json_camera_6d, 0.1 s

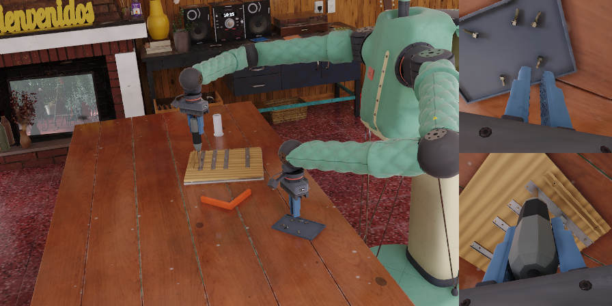R -130 -90 2060, 8 92 39, -82 -16 54, 34. L 214 192 1707, 9 91 39, -35 -34 87, 12. Camera 1659, -8 -92 -39
{"right": {"position": [-0.130, -0.090, 2.060], "rotation": [-0.559, 0.370, -0.742, -0.825, -0.158, 0.543], "gripper": 0.034}, "left": {"position": [0.214, 0.192, 1.707], "rotation": [-0.933, 0.213, -0.289, -0.348, -0.343, 0.872], "gripper": 0.012}}

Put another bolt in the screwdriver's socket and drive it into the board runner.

{"right": {"position": [-0.129, -0.086, 2.062], "rotation": [-0.560, 0.367, -0.743, -0.825, -0.157, 0.544], "gripper": 0.000}, "left": {"position": [0.213, 0.194, 1.710], "rotation": [-0.853, 0.266, -0.449, -0.516, -0.301, 0.802], "gripper": 0.012}}
